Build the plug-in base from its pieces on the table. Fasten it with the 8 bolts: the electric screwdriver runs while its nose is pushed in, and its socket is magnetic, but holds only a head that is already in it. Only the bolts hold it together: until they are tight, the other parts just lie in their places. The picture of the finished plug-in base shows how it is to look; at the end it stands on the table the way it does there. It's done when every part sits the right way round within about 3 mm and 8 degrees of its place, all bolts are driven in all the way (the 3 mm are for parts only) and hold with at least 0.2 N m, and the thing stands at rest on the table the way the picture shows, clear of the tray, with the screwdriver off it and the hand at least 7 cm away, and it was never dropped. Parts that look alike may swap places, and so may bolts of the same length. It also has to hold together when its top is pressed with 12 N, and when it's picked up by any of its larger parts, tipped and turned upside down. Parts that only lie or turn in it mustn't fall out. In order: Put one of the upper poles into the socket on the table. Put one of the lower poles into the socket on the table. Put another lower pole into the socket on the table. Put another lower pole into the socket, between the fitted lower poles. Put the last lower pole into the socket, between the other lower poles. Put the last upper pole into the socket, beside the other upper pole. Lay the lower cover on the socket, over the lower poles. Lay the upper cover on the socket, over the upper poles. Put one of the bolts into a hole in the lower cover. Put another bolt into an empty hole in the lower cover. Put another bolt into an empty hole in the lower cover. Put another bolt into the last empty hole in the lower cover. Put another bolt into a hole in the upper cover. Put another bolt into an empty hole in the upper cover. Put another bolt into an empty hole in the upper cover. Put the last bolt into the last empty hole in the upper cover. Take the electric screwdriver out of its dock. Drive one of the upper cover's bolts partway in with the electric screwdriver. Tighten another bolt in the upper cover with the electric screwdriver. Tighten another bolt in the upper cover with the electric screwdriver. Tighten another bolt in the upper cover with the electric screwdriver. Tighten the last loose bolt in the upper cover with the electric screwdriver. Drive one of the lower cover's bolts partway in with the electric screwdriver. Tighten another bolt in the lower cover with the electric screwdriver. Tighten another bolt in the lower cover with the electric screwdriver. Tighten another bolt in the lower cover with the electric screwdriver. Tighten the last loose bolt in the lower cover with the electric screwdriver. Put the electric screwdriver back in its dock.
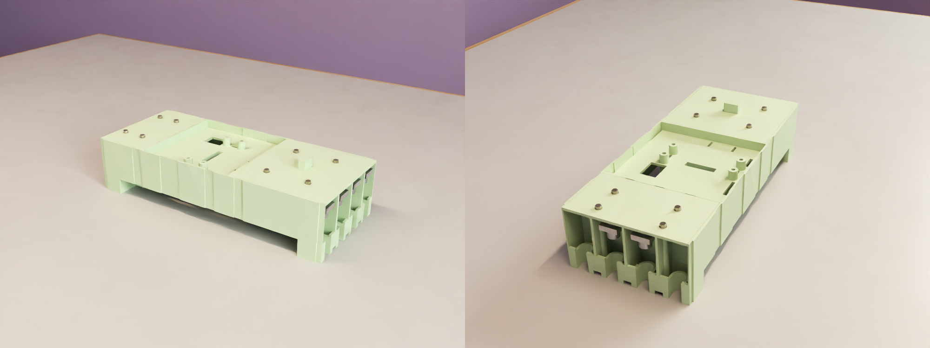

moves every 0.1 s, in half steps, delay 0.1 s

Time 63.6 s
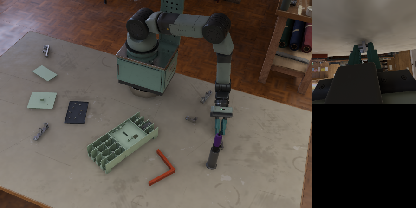C547 R589837520495564424600508500018e572721567

R485462494512502507500
R466456488524506511500
R443454482539508517500
R429460479551508519500
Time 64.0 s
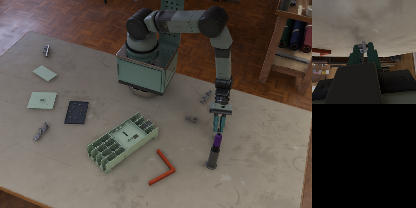C547 R584830518489573432599514499018e567711564

R423466478558510519500
R424470480560508515500
R423474482564506513500
R419480480563506510500
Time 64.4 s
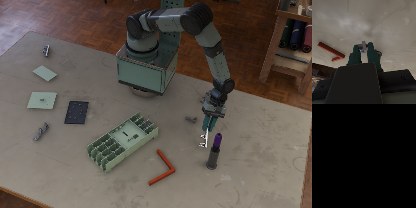C547 R569822514476591467596527502018e547699550

R420484483563506506500
R421482486564506499500
R420484487566506496500
R422486488566506493500
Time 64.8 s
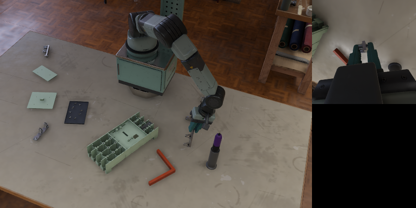C547 R552818510473595512596526511018e522702532

R427492491561506488500
R430498491558508486500
R438508493551506487500
R459516495535504490500
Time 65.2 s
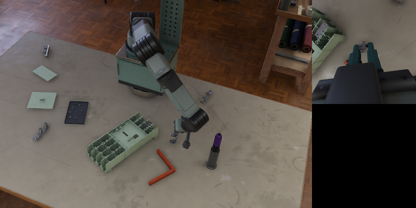C547 R537817508481583552598513514018e502716522

R474520497522502494500
R487518499
R496512500
R498506499500500500500
